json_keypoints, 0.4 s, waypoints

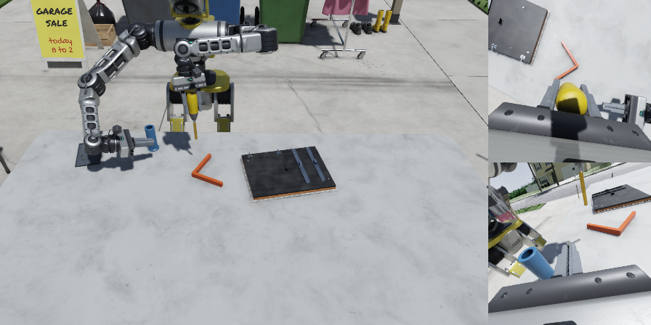R 458 -137 98, -41 88 -25, 91 40 -8, 2. L 461 42 252, 34 12 -93, 33 -94 0, 37. Base. Camera 1570 227 978, -75 0 -66, -1 100 0
{"right": {"points": [507.5, -242.4, 128.5, 448.5, -141.6, 99.0, 468.4, -132.9, 97.2]}, "left": {"points": [420.3, 27.4, 363.8, 470.8, 15.0, 251.9, 452.0, 69.0, 252.1]}, "base": [0.0, 0.0, 0.000]}

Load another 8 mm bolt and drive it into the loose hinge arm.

{"right": {"points": [515.6, -205.0, 116.6, 456.5, -101.8, 97.8, 474.6, -93.3, 97.8]}, "left": {"points": [423.5, -62.3, 377.6, 473.6, -66.3, 266.0, 454.1, -23.0, 265.8]}}
